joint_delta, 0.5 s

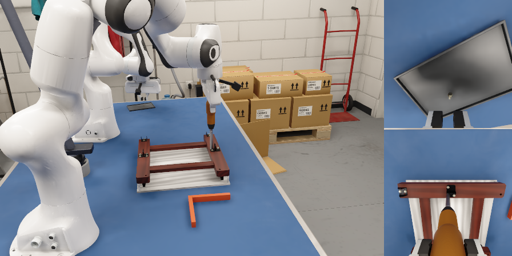R joints -21 23 63 120 -28 51 58, 508 -3 227, 3 0 -100, 0 -100 0, 35. L joints -75 17 8 150 -11 13 19, 241 743 47, 0 0 -100, -97 25 0, 12. Camera 319 -1138 618, 9 92 -38, 99 -11 -3

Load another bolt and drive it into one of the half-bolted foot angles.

R501503497503497495502465 L458486538488487528361497
